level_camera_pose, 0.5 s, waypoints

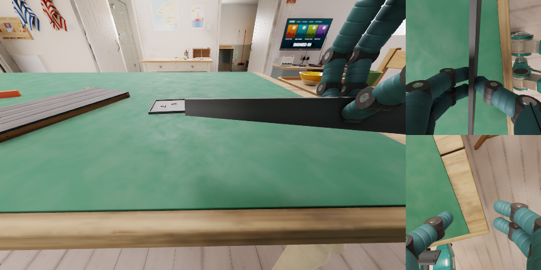R 398 -22 219, 0 100 0, 97 0 -22, 49, tips 0 -33 146, 12 32 147, -12 32 147. L 149 48 131, 1 100 4, -21 4 -98, 0, tips 0 8 143, 12 -9 145, -12 -9 145. Base. Camera 140, 0 54 84, 100 0 0
R600495305500600500597500478049t500500500i500500500m500500500 L537512283501600504479504402000t500500500i500500500m500500500 B500500500

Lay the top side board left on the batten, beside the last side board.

R599494305500600500597500478049 Lt500489495i500509497m500509497 B500541502
